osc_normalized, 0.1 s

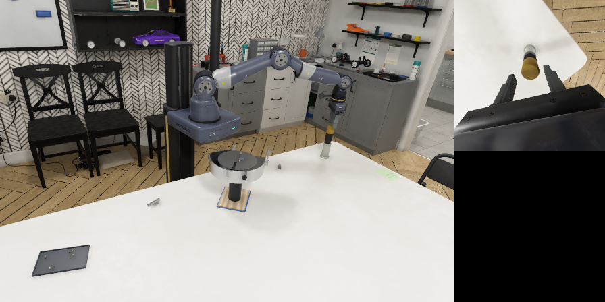R 479 515 199, 0 0 -100, -74 68 0, 55. Base. Camera 1184 -895 776, -64 61 -46, 67 74 5

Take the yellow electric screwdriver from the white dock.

[0.000, 0.000, 0.000, 0.000, 0.000, 0.000, -0.01, 0.000, 0.000, 0.000]
